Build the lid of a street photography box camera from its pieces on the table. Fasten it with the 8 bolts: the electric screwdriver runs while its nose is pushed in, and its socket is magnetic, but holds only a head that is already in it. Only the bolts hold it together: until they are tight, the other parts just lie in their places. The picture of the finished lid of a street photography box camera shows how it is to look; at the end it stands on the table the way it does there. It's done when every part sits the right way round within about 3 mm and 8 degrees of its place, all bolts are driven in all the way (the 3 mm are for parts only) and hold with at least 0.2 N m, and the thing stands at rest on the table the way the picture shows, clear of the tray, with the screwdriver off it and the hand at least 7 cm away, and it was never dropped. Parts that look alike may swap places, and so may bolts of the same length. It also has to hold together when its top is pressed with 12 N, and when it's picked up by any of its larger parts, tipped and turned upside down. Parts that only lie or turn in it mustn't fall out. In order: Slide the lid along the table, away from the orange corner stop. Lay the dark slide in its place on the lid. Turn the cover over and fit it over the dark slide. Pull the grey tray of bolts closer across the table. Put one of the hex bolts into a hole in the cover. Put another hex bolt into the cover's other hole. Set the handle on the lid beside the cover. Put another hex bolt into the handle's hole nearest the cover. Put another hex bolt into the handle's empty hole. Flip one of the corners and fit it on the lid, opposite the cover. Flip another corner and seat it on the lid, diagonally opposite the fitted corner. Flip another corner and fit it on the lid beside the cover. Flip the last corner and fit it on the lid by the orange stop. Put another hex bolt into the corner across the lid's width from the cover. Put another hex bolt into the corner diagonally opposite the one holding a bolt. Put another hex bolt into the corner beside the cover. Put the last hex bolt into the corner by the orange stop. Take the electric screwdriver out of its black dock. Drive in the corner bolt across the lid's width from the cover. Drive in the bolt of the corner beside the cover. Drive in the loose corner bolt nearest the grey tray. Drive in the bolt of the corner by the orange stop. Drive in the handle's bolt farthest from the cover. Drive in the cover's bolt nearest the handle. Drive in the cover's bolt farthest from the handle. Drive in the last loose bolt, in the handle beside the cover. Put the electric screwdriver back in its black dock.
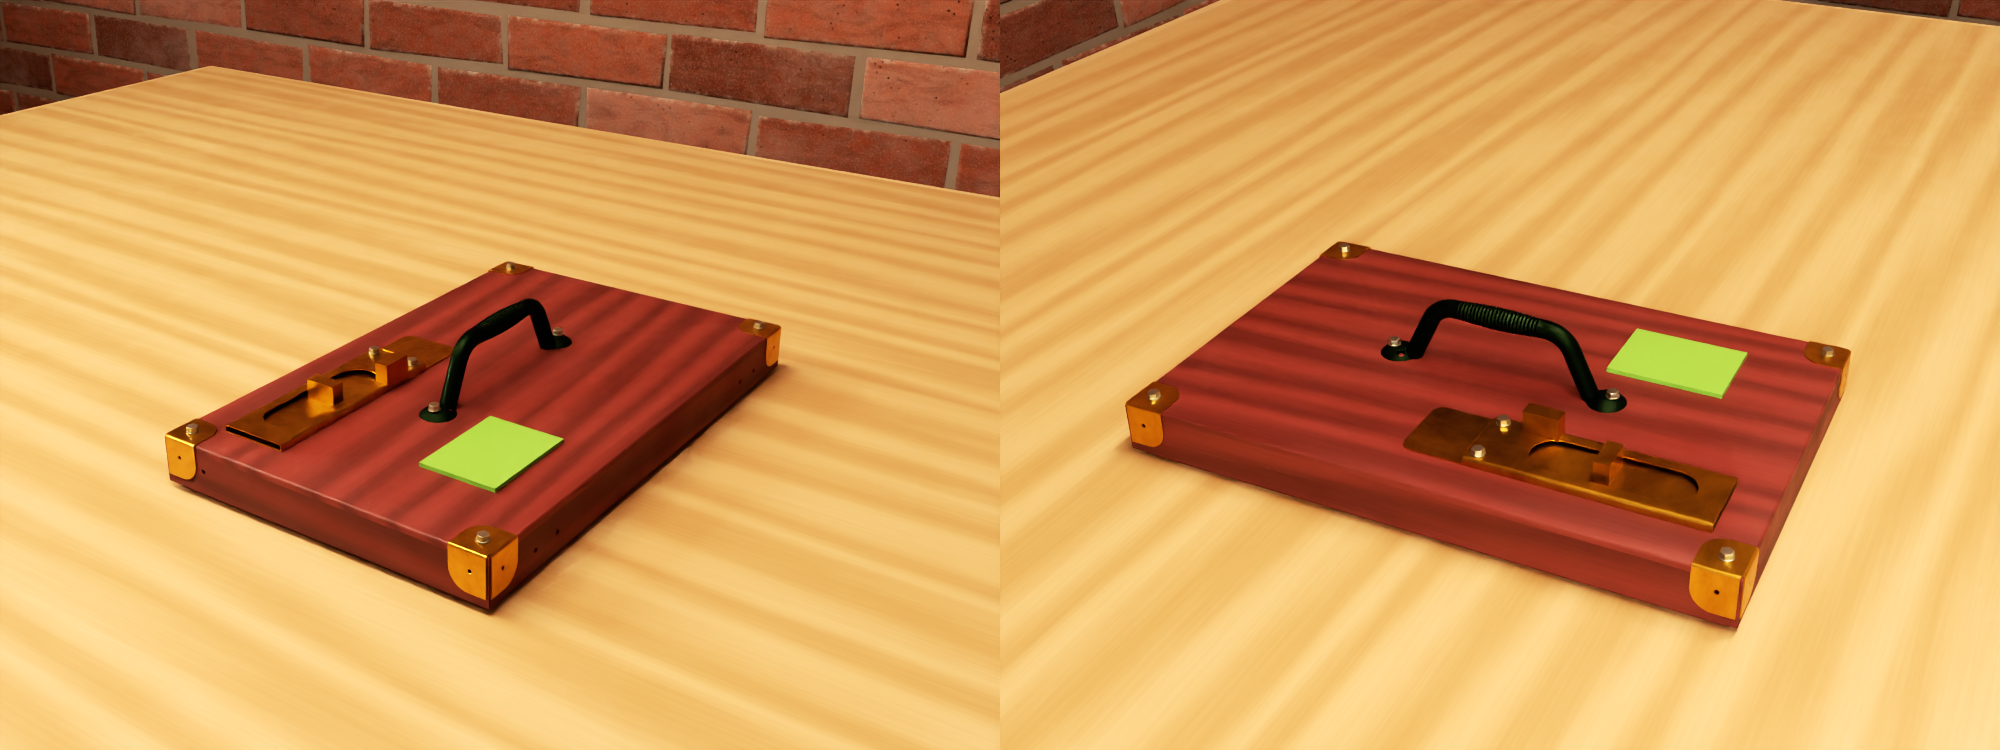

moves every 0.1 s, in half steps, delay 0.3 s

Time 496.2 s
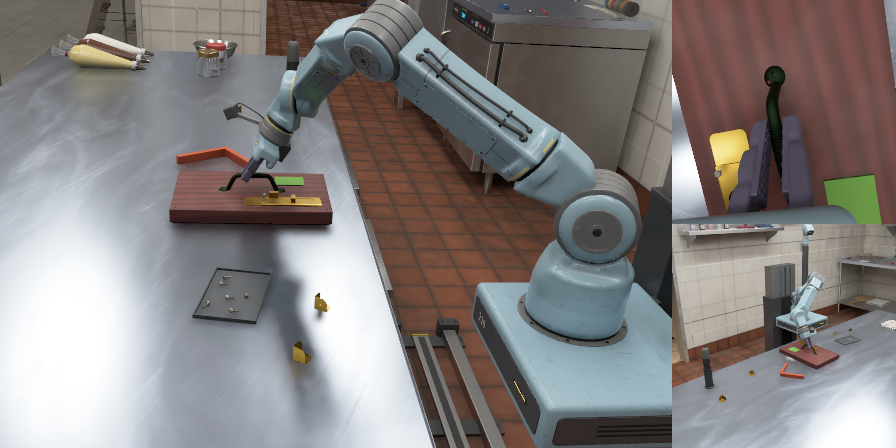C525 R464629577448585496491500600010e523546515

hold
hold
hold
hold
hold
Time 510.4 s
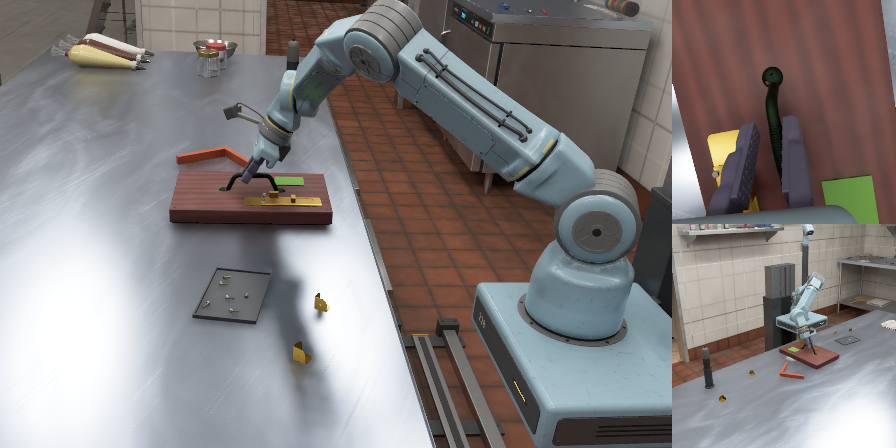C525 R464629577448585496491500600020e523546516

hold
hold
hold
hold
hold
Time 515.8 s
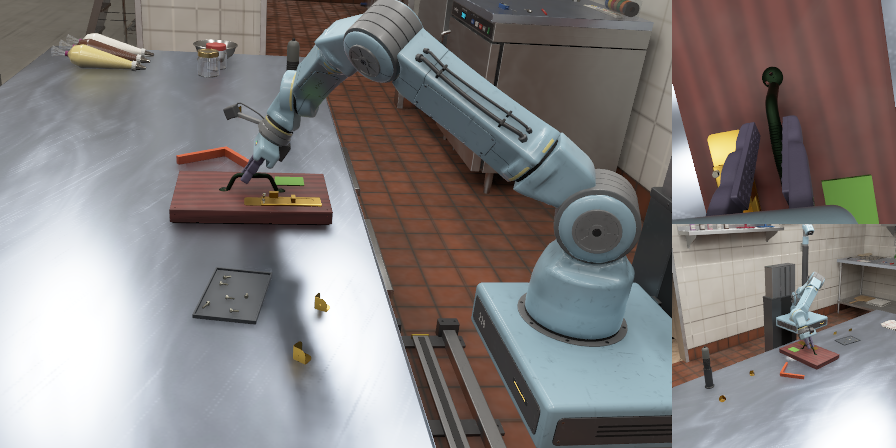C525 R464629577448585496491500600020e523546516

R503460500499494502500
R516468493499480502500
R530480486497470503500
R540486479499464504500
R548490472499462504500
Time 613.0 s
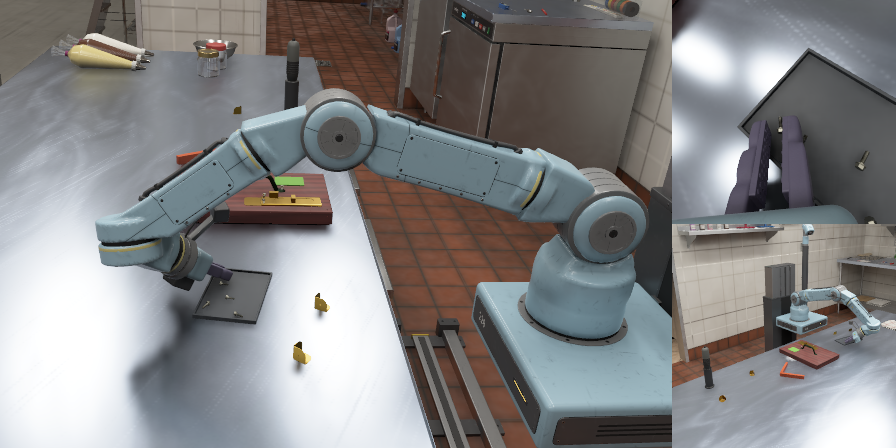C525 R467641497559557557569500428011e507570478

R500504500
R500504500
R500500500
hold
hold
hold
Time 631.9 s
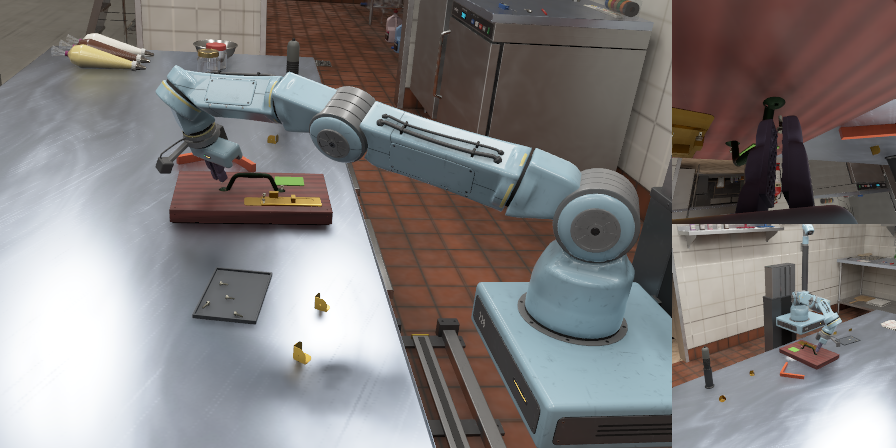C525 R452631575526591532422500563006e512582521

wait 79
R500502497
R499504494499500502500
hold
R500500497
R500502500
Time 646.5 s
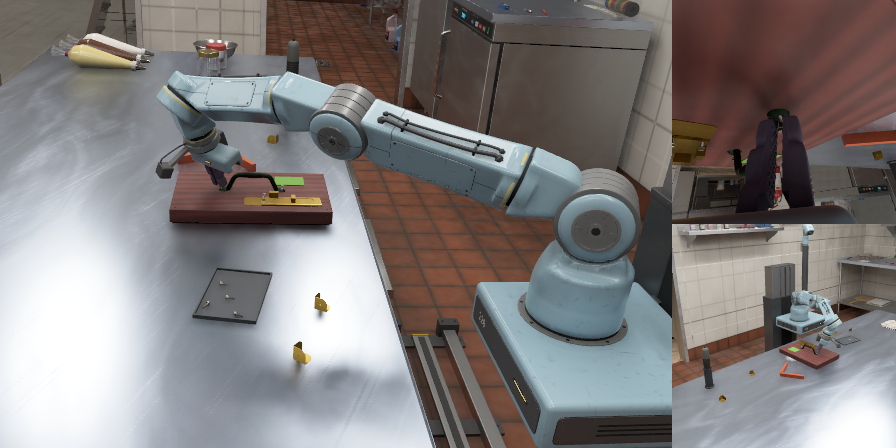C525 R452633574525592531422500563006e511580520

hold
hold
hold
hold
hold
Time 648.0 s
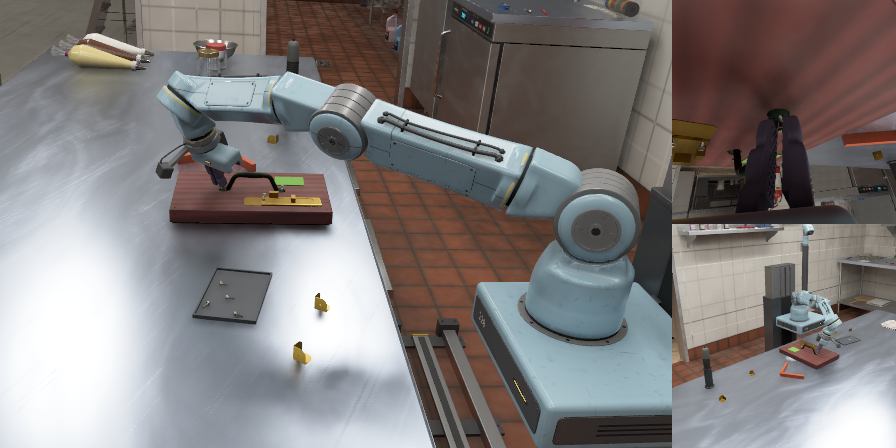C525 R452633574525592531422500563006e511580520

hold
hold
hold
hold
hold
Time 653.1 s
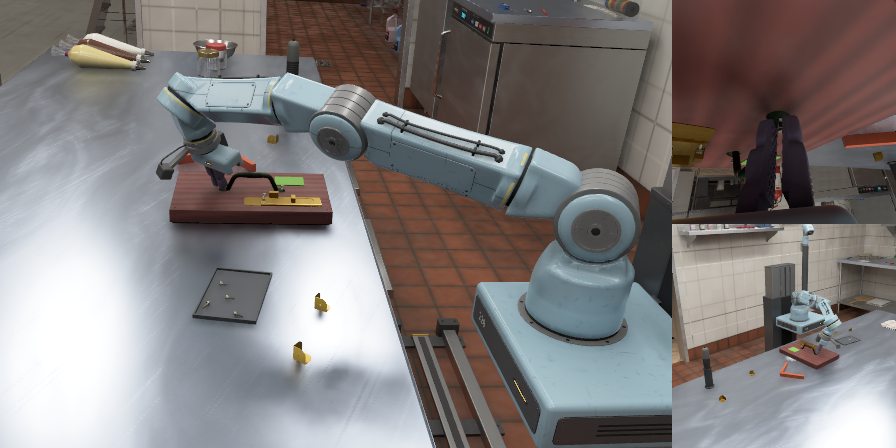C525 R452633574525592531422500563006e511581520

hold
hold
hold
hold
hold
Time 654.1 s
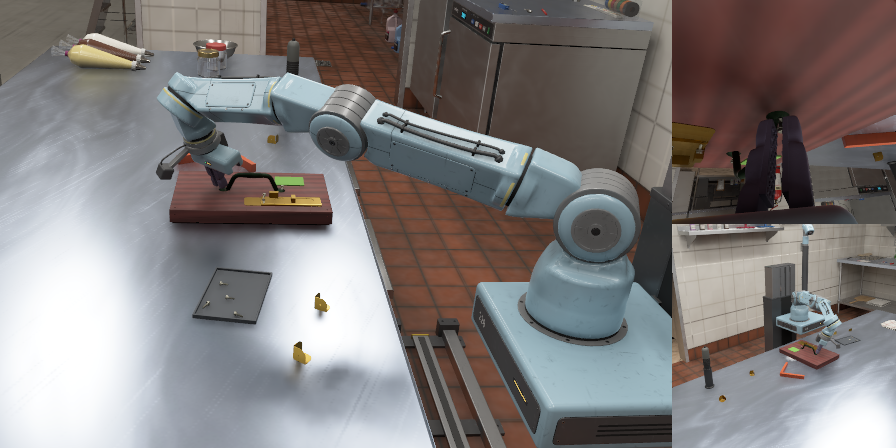C525 R452633574525592531422500563006e511581520

hold
hold
hold
hold
hold
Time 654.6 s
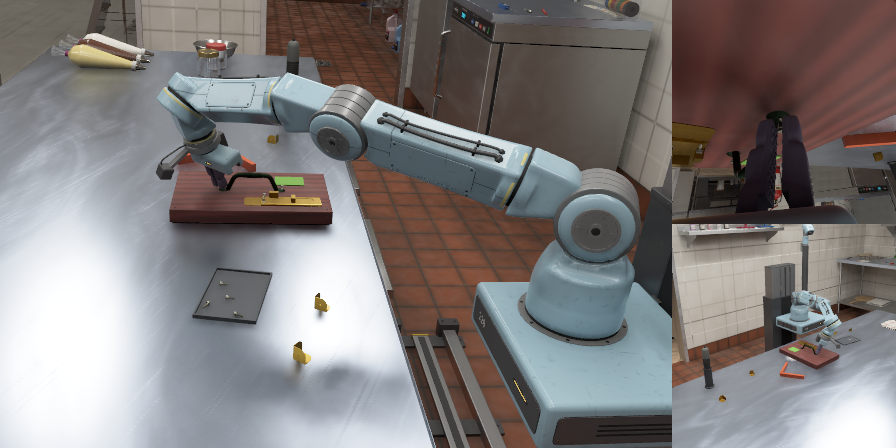C525 R452633574525592531422500563006e511581520

hold
hold
hold
hold
hold
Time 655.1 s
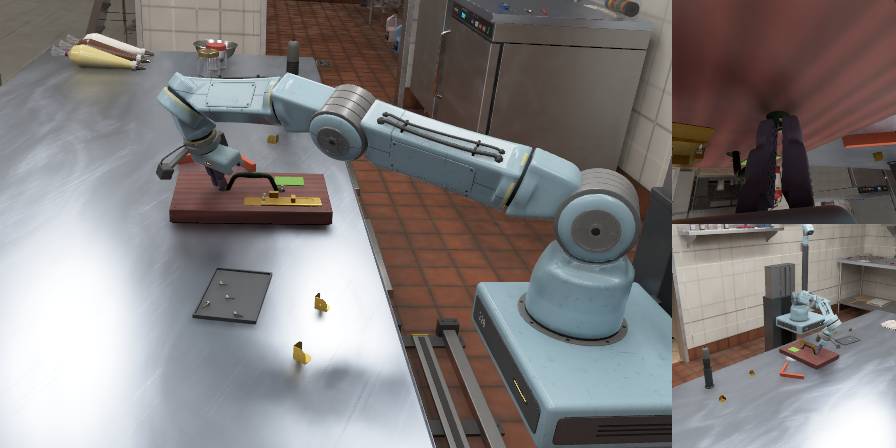C525 R452633574525592531422500563006e511581520

hold
hold
hold
hold
hold
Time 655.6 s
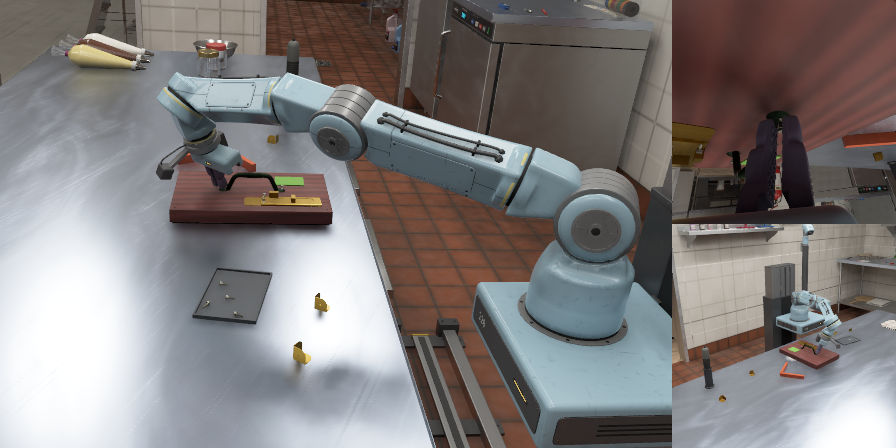C525 R452633574525592531422500563006e511581520

hold
hold
hold
hold
hold
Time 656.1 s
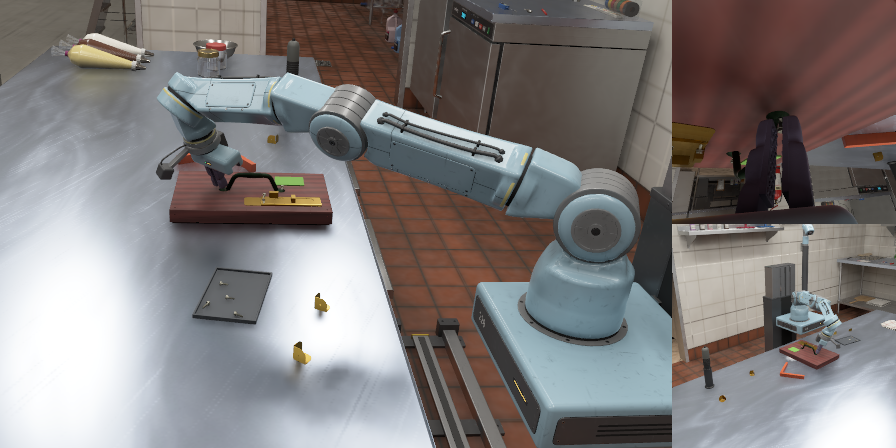C525 R452633574525592531422500563006e511581520

hold
R498502499
hold
R500502500
hold
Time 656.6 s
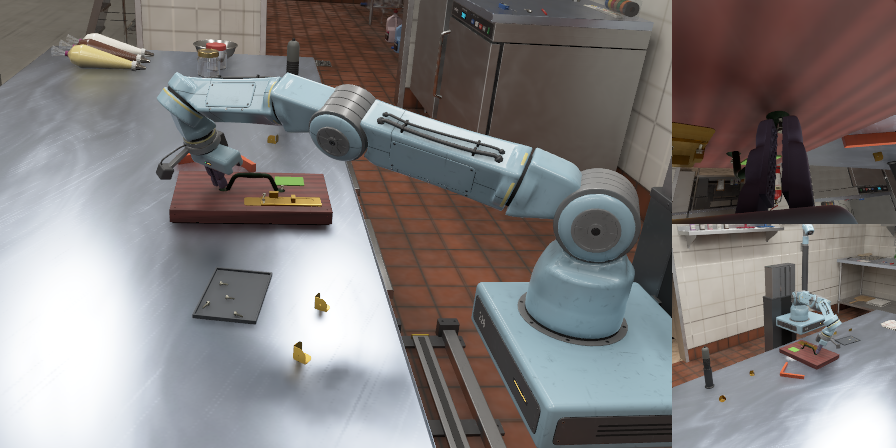C525 R452633574525592531422500563006e511581520

R502500501
hold
R501500498
R498500499
R497500497
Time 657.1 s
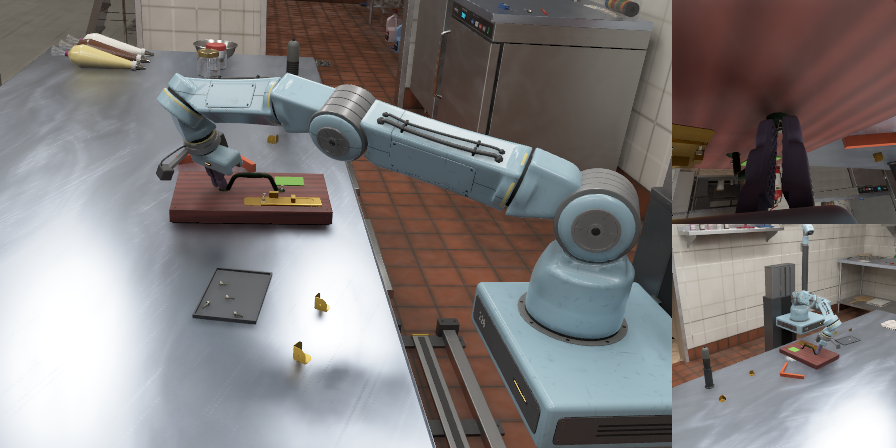C525 R453634575525592531422500563006e511580520

hold
R499500502
hold
hold
R500500500
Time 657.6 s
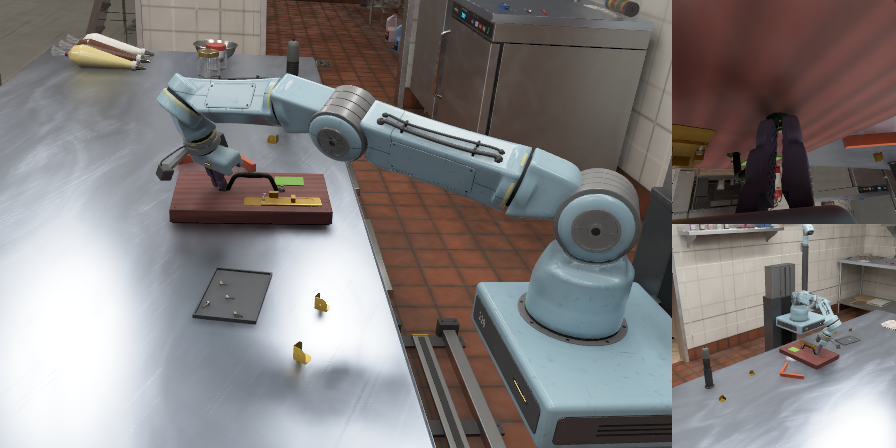C525 R452634574525592531422500563006e511581520

hold
hold
hold
hold
hold
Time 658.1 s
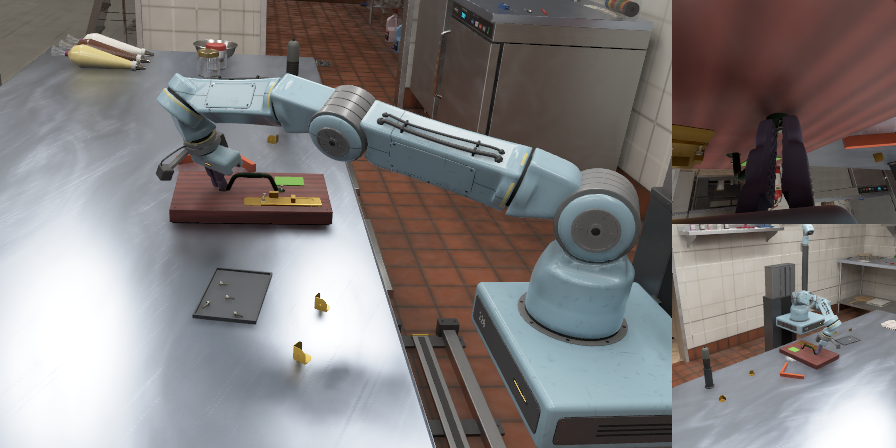C525 R452634574525592531422500563006e511581520

hold
hold
hold
hold
R500502500
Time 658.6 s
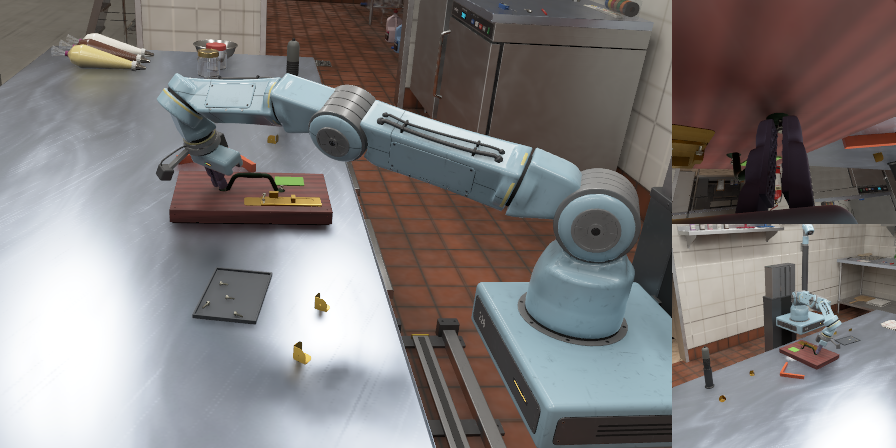C525 R452634574525592531422500563006e511581520

hold
R500504500
R500504500
R498504499
R500500500
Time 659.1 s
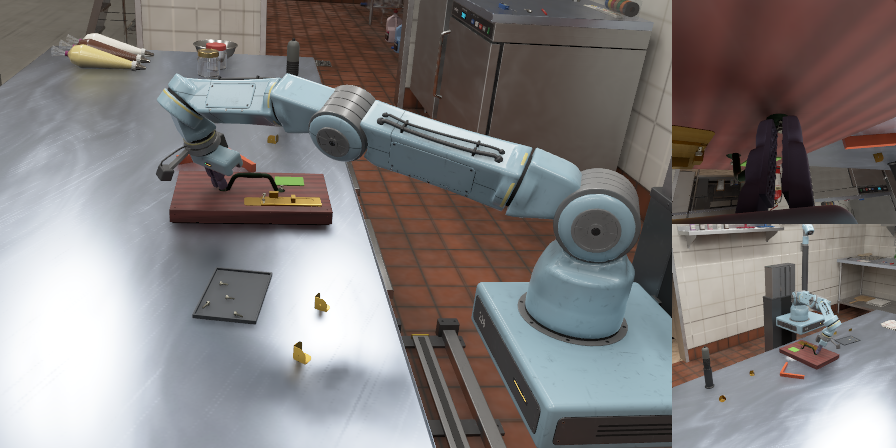C525 R452634574525592531422500563006e511581520

hold
hold
hold
hold
hold
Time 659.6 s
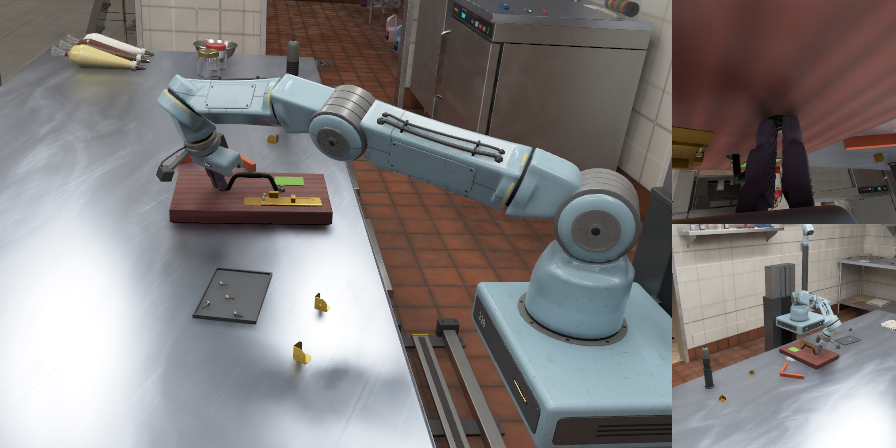C525 R453634574525592531422500563006e511581520

hold
hold
hold
hold
hold
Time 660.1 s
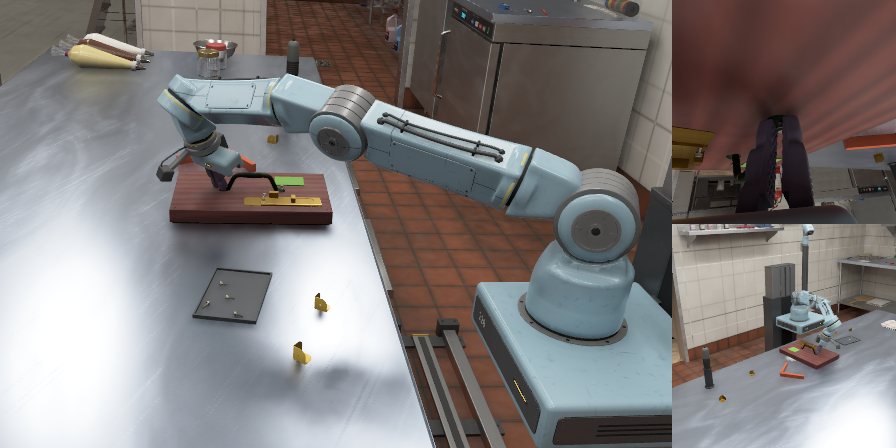C525 R453634574525592531422500563006e511581520

hold
hold
hold
hold
hold
hold
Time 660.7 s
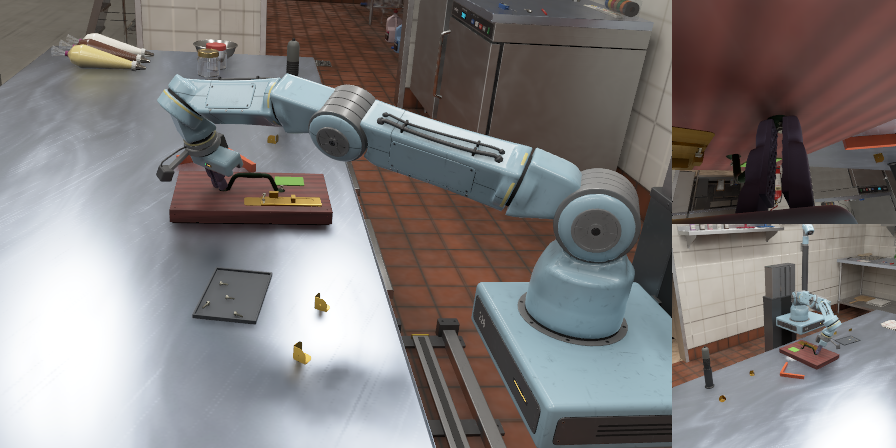C525 R453634574525592531422500563006e511581520

hold
hold
hold
hold
hold
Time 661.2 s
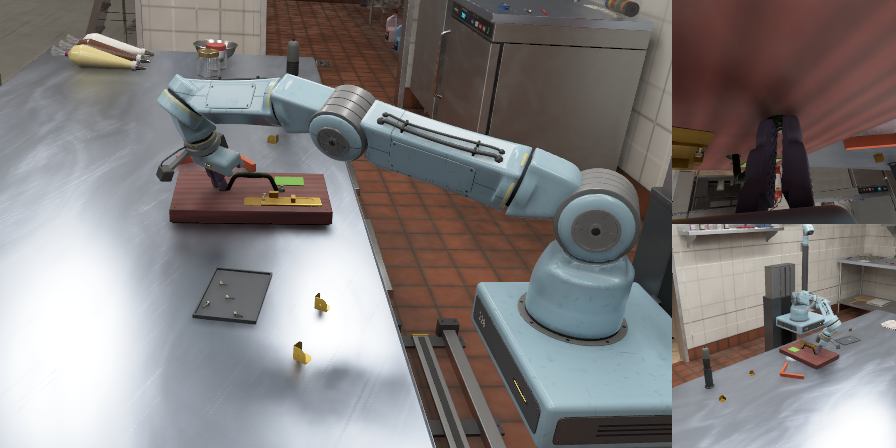C525 R453634574525592531422500563006e511581520

hold
hold
hold
hold
hold
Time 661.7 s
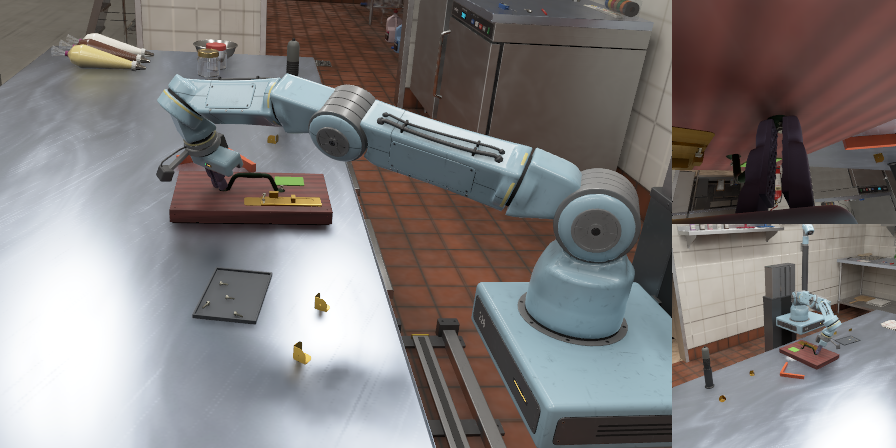C525 R453634574525592531422500563006e511581520

hold
hold
hold
hold
hold
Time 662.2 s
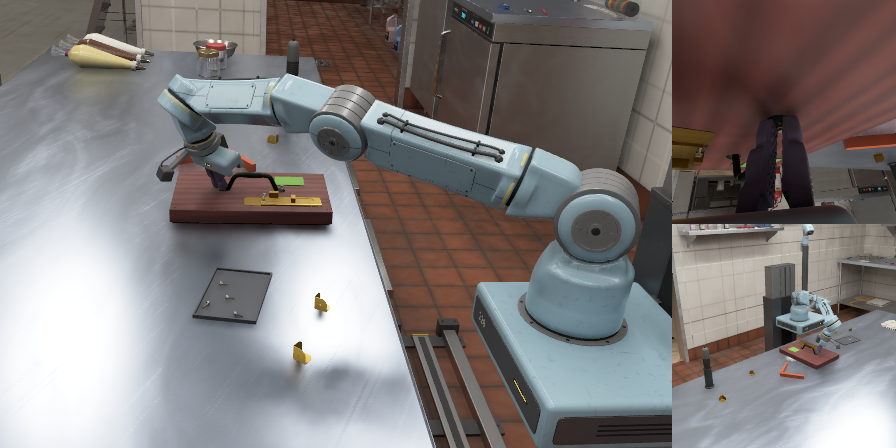C525 R453634574525592531422500563006e511581520

hold
hold
hold
hold
hold
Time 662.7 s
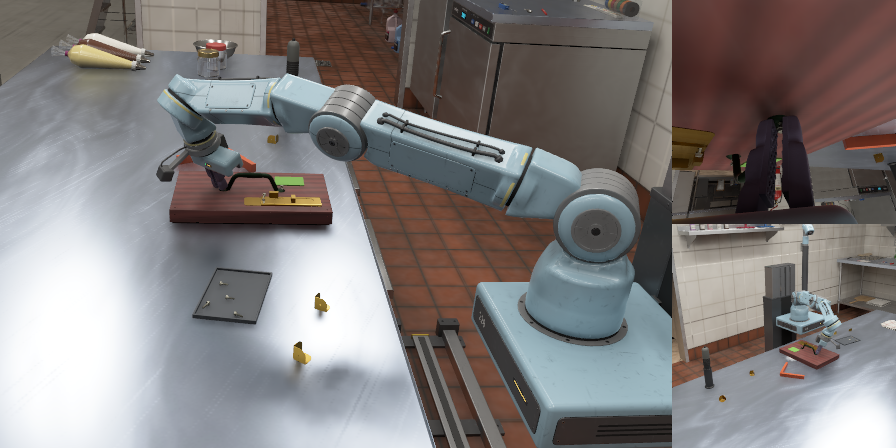C525 R453634574525592531422500563006e511581520

hold
hold
hold
hold
hold
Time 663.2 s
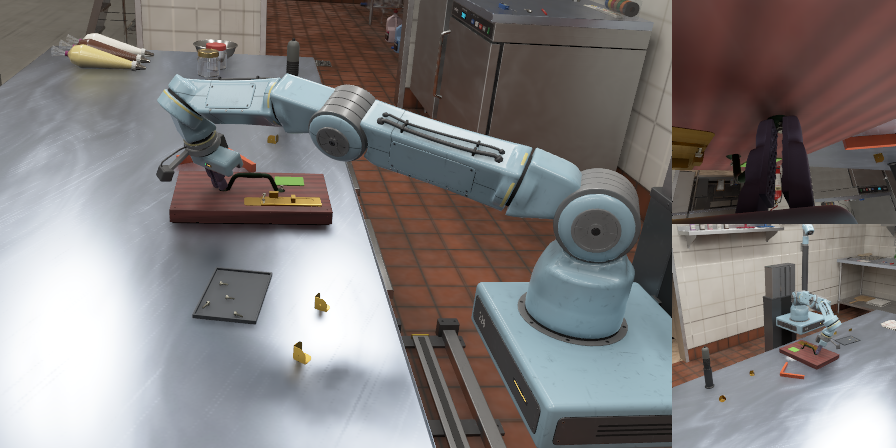C525 R453634574525592531422500563006e511581520

hold
hold
hold
hold
hold
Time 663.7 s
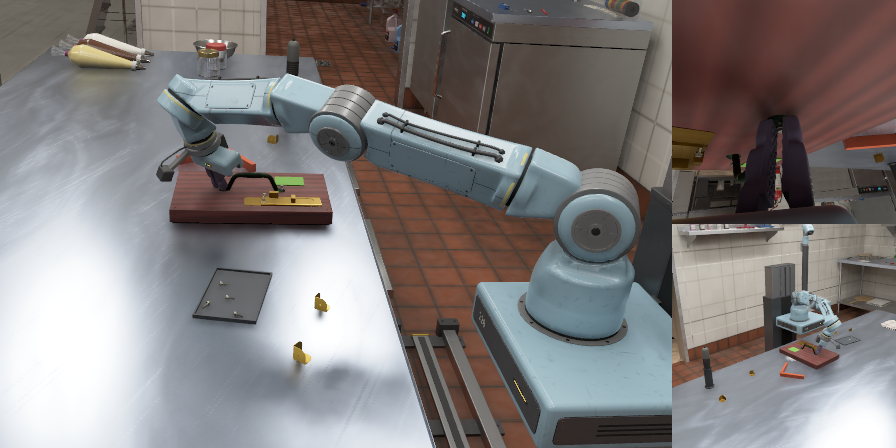C525 R453634574525592531422500563006e511581520

hold
hold
hold
hold
hold
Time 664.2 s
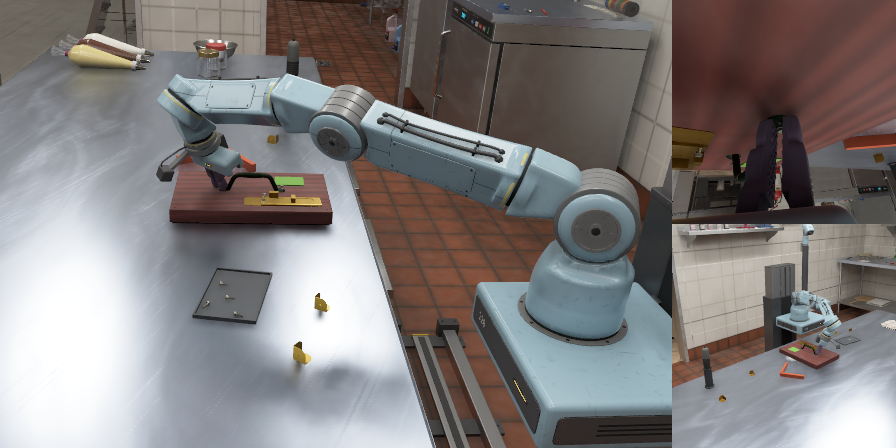C525 R453634574525592531422500563006e511581520

hold
hold
hold
hold
hold
hold
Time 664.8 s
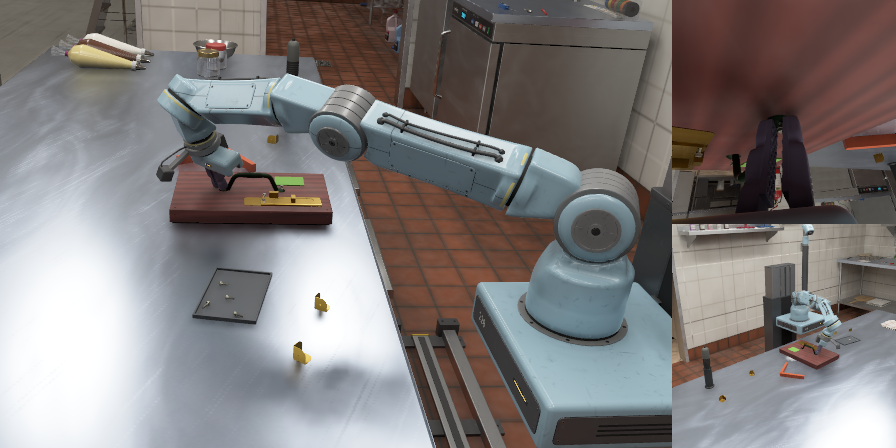C525 R453634574525592531422500563006e511581520

hold
hold
hold
hold
hold
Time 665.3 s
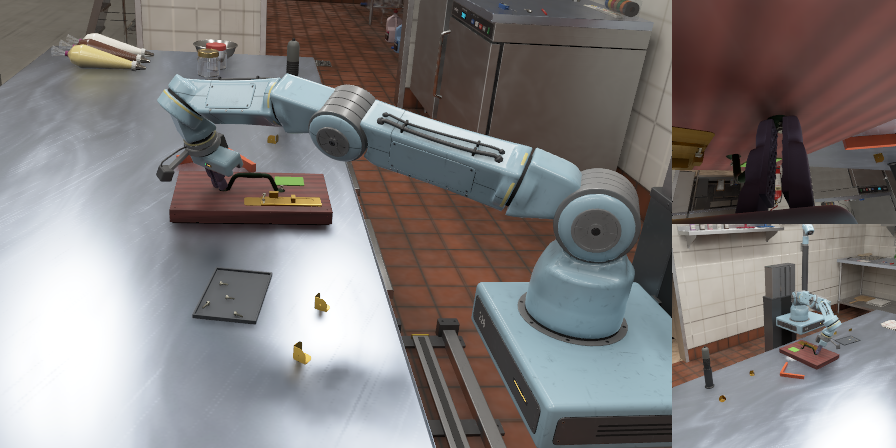C525 R453634574525592531422500563006e511581520

hold
hold
hold
hold
hold
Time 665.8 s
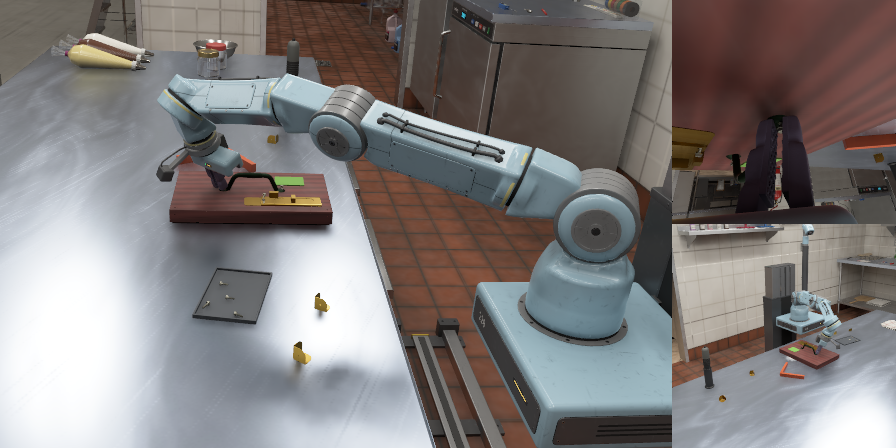C525 R453634574525592531422500563006e511581520

hold
hold
hold
hold
hold
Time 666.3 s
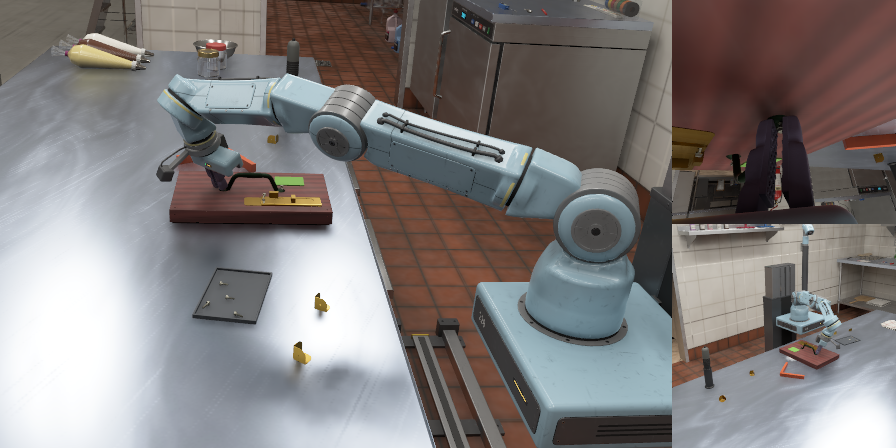C525 R453634574525592531422500563006e511581520

R498500499500500500514
R498500499500500500505
R500500500
hold
hold
hold
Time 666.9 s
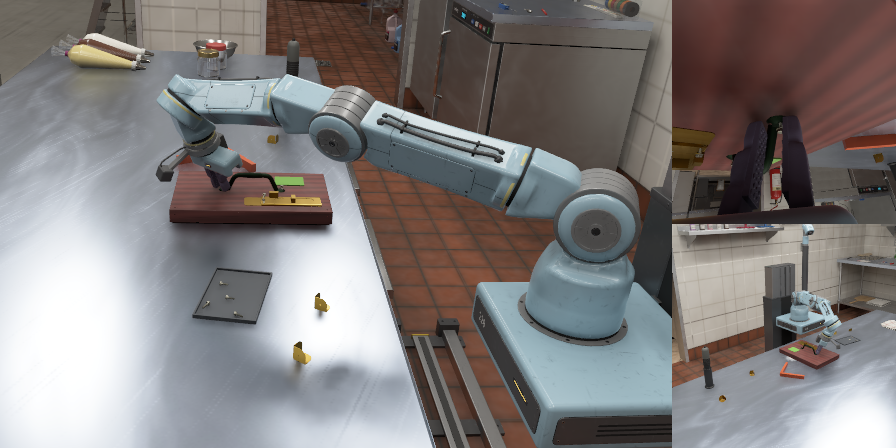C525 R452634574525592531422500563021e511581520

hold
R499500502
R497498503
R499496502
R500492500
R499488502
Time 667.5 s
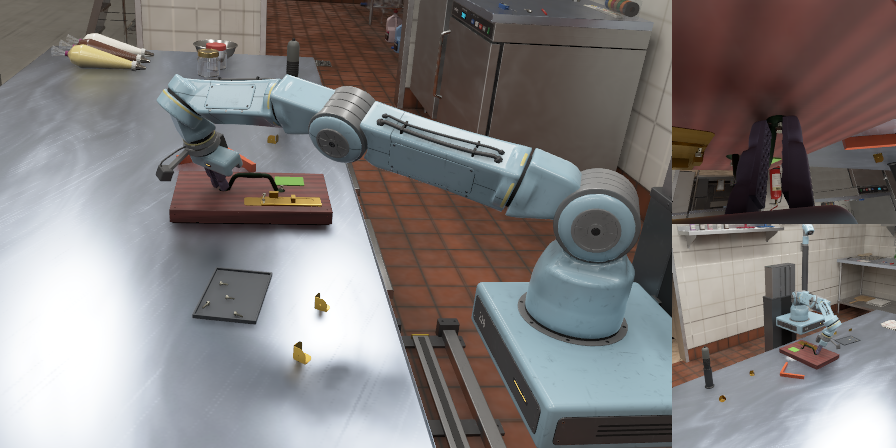C525 R452634575525592531422500563011e511581520

R499490502
R499496502
R498498499
hold
hold
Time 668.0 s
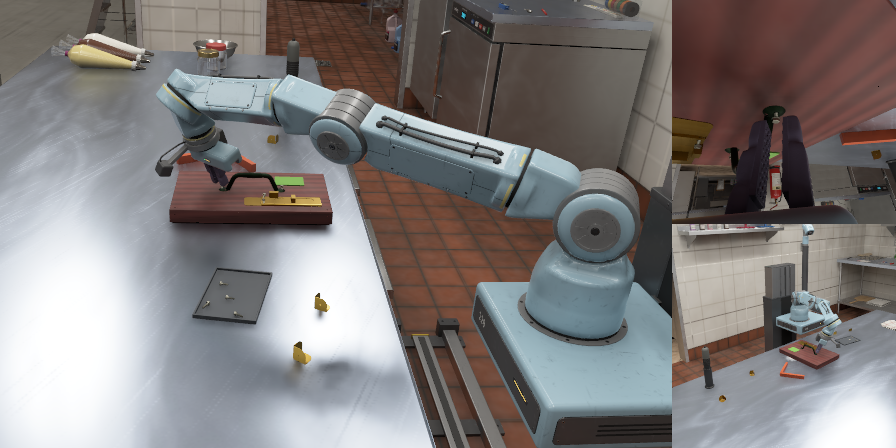C525 R452632575525592531422500563011e512583522

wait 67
R500492500
R500476500
R503454500499498502500
R510436500497492503500
R520428498495488503500
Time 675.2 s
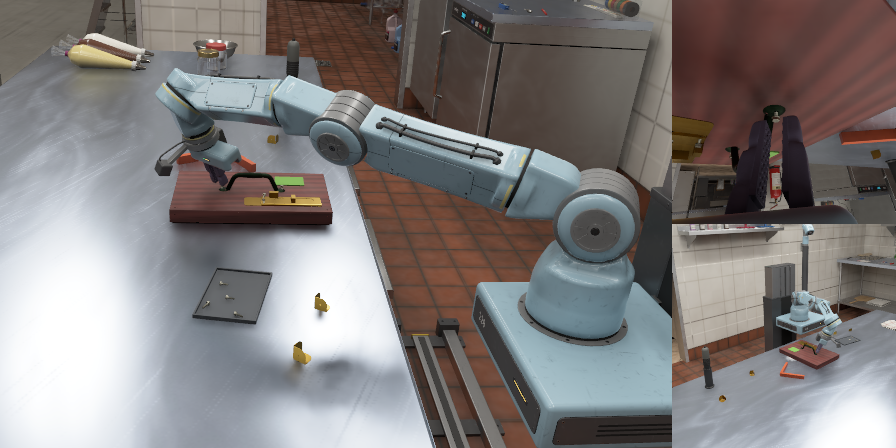C525 R452631575525592531422500563011e512583522

R529438496495486503500
R535448495495486503500
R542446490495484503500
R556442489492482504500
R570438487491478505503
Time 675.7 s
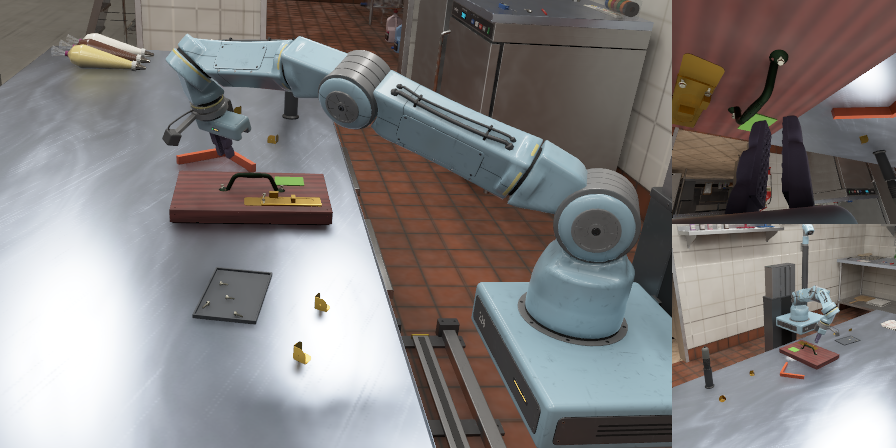C525 R456616575520593530417500556011e515563518

R577440488491476505500
R578448486490476502505
R580454487487476503500
R585456487487474503504
R588460484487474503500
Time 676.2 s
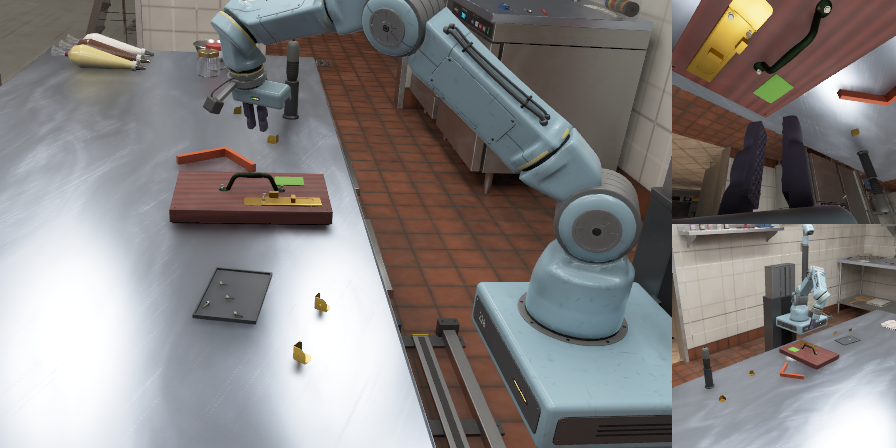C525 R472600572510596526408499539014e531533511

R585460478486472501504
R579462479484470500500
R573464477484468500504
R565470473484468500500
R555476473486470499504
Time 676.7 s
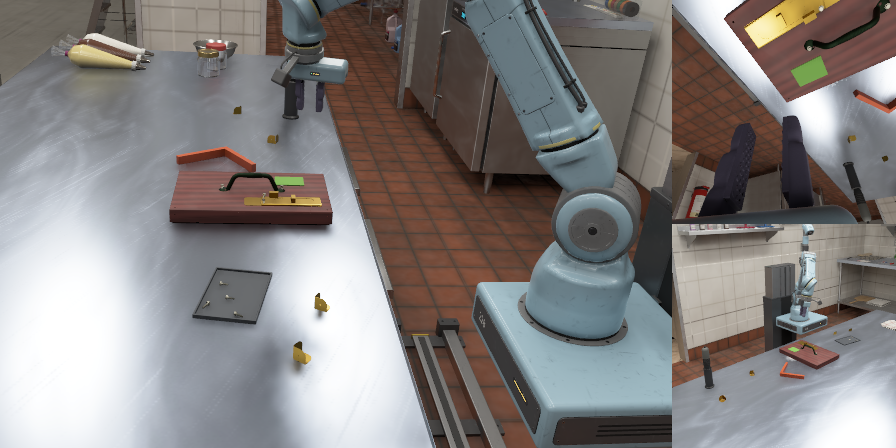C525 R495588567502599516401499515024e554513509

R541482474487472497500
R530486478488476498500
R520492482491482498500
R510496490494490498500
hold
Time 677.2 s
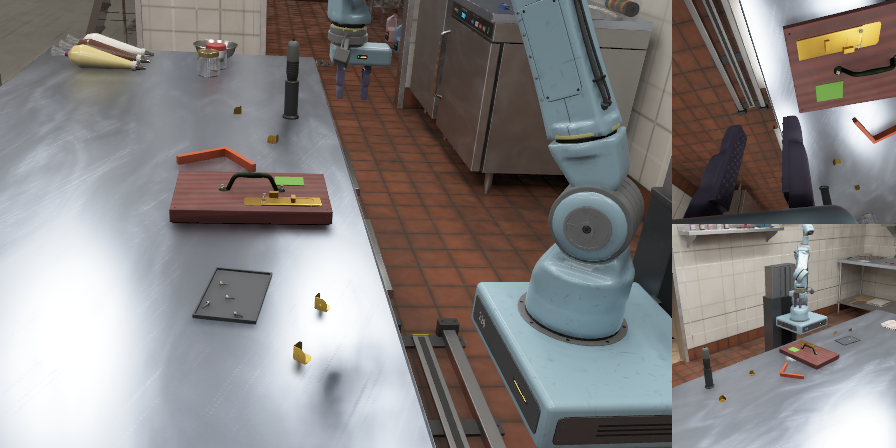C525 R511581560499600503401499486031e570505506

hold
R501500498
hold
R500500500
hold
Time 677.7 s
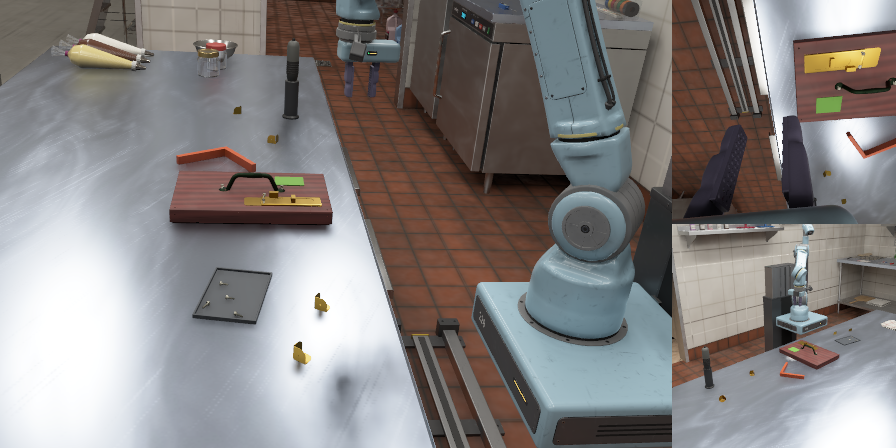C525 R514579557500600499403500477031e572504506

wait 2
B499499500
B499495500
B500488500
B500480500
R502500501 B500473500
